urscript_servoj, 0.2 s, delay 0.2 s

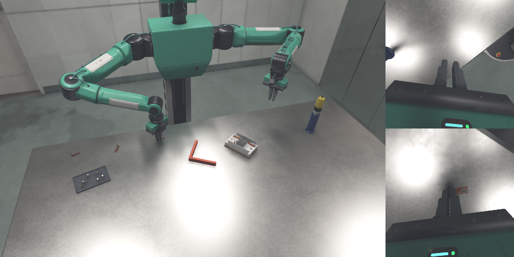R joints 82 52 -103 124 -105 77 38, 444 -210 17, -1 0 -100, -59 81 0, 3. L joints 84 81 -83 125 90 -92 -11, 434 401 153, 0 0 -100, -81 -58 1, 11. Torso joints 555. Base. Camera 1457 -287 943, -74 19 -65, 25 97 -1
servoj([1.4313, 0.9048, -1.7953, 2.1700, -1.8328, 1.3466, 0.6709]) # right
rq_move(247) # right
servoj([1.4716, 1.4163, -1.4406, 2.1825, 1.5770, -1.6054, -0.1872]) # left
rq_move(230) # left
set_torso([0.555])
set_base([0.000, 0.000, 0.0000])

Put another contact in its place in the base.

servoj([1.4396, 0.9024, -1.7881, 2.1715, -1.8194, 1.3566, 0.6712]) # right
rq_move(245) # right
set_base([0.000, 0.000, -0.0002])
